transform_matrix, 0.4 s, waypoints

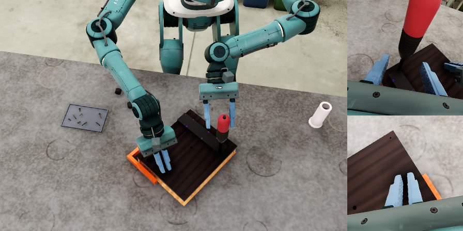R 700 -217 826, 54 21 -81, 36 -93 0, 11. L 627 -46 939, 82 -2 -58, -6 -100 -5, 60. Base. Camera 1154 -239 1830, -54 6 -84, 10 100 0
right matrix: 0.757 0.363 0.543 0.700 0.296 -0.932 0.210 -0.217 0.582 0.002 -0.813 0.826; gripper: 0.011
left matrix: 0.575 -0.057 0.816 0.627 -0.070 -0.997 -0.020 -0.046 0.815 -0.046 -0.578 0.939; gripper: 0.060
base: 0.000 0.000 0.000

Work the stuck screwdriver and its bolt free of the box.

right matrix: 0.768 0.364 0.527 0.700 0.301 -0.931 0.205 -0.217 0.566 0.001 -0.825 0.810
left matrix: 0.604 -0.123 0.788 0.635 -0.119 -0.991 -0.063 -0.051 0.788 -0.056 -0.613 1.010
